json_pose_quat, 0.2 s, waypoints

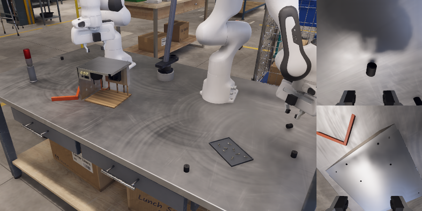R 409 -128 1023, 0 0 -100, -91 41 0, 60. L 138 736 830, 16 -10 -98, 50 86 0, 38. Camera 1266 854 1408, -71 -51 -48, -58 81 0
{"right": {"position": [0.409, -0.128, 1.023], "rotation": [0.002, -0.544, 0.839, 0.000], "gripper": 0.060}, "left": {"position": [0.138, 0.736, 0.830], "rotation": [0.088, 0.260, 0.961, -0.026], "gripper": 0.038}}

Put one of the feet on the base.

{"right": {"rotation": [0.001, -0.548, 0.837, -0.001]}, "left": {"position": [0.138, 0.738, 0.823], "rotation": [0.084, 0.259, 0.962, -0.024]}}
